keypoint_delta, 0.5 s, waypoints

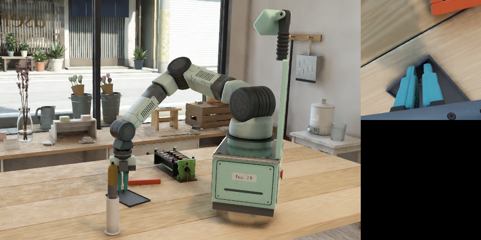R -200 603 1672, 0 100 0, 98 0 21, 12. Camera 623, 1 20 98, 100 -3 0

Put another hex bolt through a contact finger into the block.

R500498500506499501494499499
